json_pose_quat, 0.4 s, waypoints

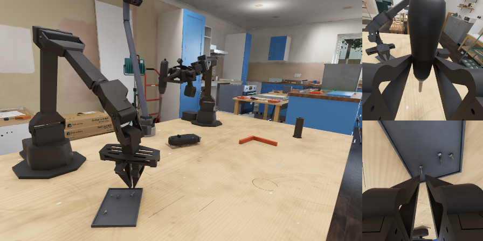R 407 -381 35, -11 17 -98, -87 -50 1, 8. L 238 -109 303, -21 -93 -29, -98 20 9, 32. Camera 836 -689 337, -64 74 -23, 75 66 4
{"right": {"position": [0.407, -0.381, 0.035], "rotation": [0.049, -0.860, 0.500, 0.091], "gripper": 0.008}, "left": {"position": [0.238, -0.109, 0.303], "rotation": [0.483, 0.528, -0.604, 0.350], "gripper": 0.032}}

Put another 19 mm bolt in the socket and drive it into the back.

{"right": {"position": [0.410, -0.383, 0.016], "rotation": [0.052, -0.850, 0.516, 0.093]}, "left": {"rotation": [0.483, 0.528, -0.603, 0.351], "gripper": 0.022}}
